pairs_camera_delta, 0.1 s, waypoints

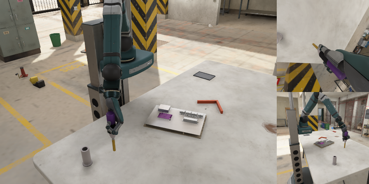R -137 157 885, -57 77 -30, 77 62 15, 0, tips 72 92 78, 22 53 86, 5 44 73. Base. Camera 815, -4 -88 -48

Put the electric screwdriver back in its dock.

position x=-19 y=+0 z=+0 rotation rx=+0.1 ry=-0.1 rz=-0.4 thumb thumb_x=-8 thumb_y=+4 thumb_z=+1 index index_x=+0 index_y=-2 index_z=-5 middle middle_x=+1 middle_y=+2 middle_z=-5 | base forward=-31 left=+1 turn_left=-2.5
